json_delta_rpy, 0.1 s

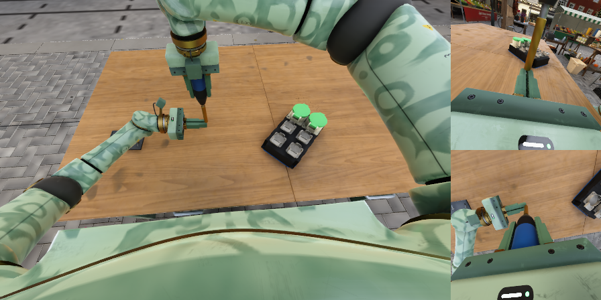R 487 34 257, 2 -1 -100, 0 -100 1, 36. L 487 43 112, 0 -99 -11, -100 0 0, 3. Base. Camera 142 -6 562, 45 -4 -89, -9 -100 0

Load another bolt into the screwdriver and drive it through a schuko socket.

{"right": {"grip": 0.24}, "left": {"position": {"x": 0.3, "y": -0.5, "z": -0.3}, "rotation": {"roll": 0.2, "pitch": 0.0, "yaw": -0.1}, "grip": 0.15}}
